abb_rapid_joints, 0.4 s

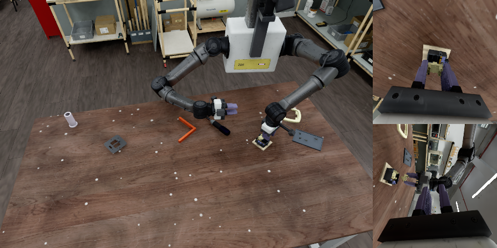R joints 38 57 -43 117 146 -45 -5, 436 -152 960, 0 100 0, -34 0 94, 20. L joints 111 9 -128 92 -66 60 108, 519 27 847, -3 5 -100, 64 -77 -6, 31. Torso joints 214. Base. Camera 1288 -386 1824, -66 -1 -75, 1 100 -2
T_ROB_R: MoveAbsJ [37.7,57.3,-43.3,116.9,146.3,-44.8,-5.0], vmax, fine, tool0;
T_ROB_R: g_MoveTo 19.6;
T_ROB_L: MoveAbsJ [110.9,8.9,-128.3,92.0,-66.0,60.3,108.4], vmax, fine, tool0;
T_ROB_L: g_MoveTo 31.1;
Set_torso [214.3];
Set_base [0.0,0.0,0.0];

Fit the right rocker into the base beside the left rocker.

T_ROB_L: MoveAbsJ [110.6,8.8,-128.4,91.9,-66.2,60.0,108.5], vmax, fine, tool0;
T_ROB_L: g_MoveTo 0.0;
Set_base [-0.1,0.0,0.0];
